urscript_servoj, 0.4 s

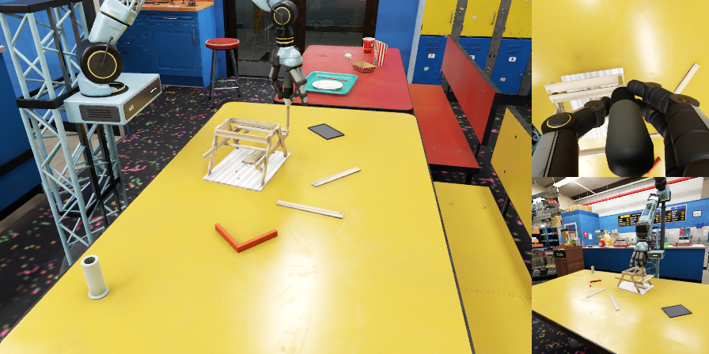R joints -36 31 -31 105 20 47 20, 693 133 250, 4 -1 -100, 90 -43 4, 24, tips 0 -22 175, 30 18 177, 0 26 178, -30 95 177. Torso joints 510. Base. Camera 826 -1326 729, -12 86 -49, 99 14 -1
servoj([-0.6347, 0.5444, -0.5470, 1.8400, 0.3549, 0.8162, 0.3562])
rq_move(215)
set_thumb([0.000, -0.022, 0.175])
set_index([0.030, 0.018, 0.177])
set_middle([0.000, 0.026, 0.178])
set_ring([-0.030, 0.095, 0.177])
set_torso([0.510])
set_base([0.000, 0.000, 0.0000])

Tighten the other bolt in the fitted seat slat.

servoj([-0.6332, 0.5440, -0.5454, 1.8441, 0.3566, 0.8113, 0.3539])
rq_move(240)
set_thumb([0.000, 0.002, 0.164])
set_index([0.030, -0.001, 0.170])
set_middle([0.000, 0.004, 0.170])
set_ring([-0.030, 0.094, 0.177])
